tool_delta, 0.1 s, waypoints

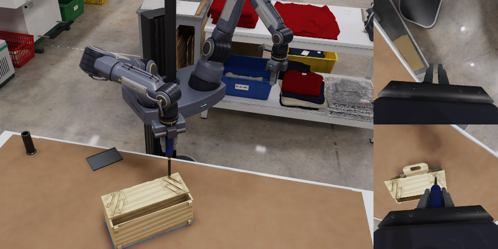R -49 872 981, 0 100 0, 95 0 33, 30. L 417 874 1445, -1 100 0, 67 1 74, 11. Base. Camera 1186, 1 62 79, 100 -2 0

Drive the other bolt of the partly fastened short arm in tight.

R502499507500500500471 L500500500500499501500
